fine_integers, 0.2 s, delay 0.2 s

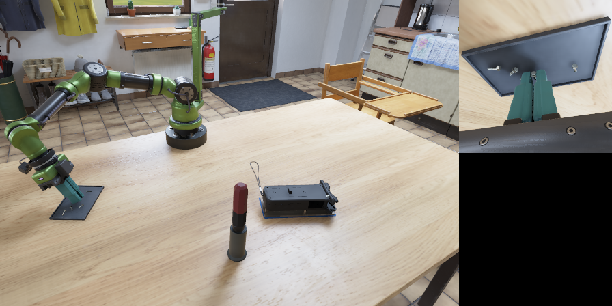R -142 -473 28, 40 11 -91, -24 97 1, 6. Camera 453 -982 584, -22 83 -52, 96 28 3
-14163,-47317,2768,-3302,26967,813,603

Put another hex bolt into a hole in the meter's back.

-14955,-46945,4171,156,27117,85,0
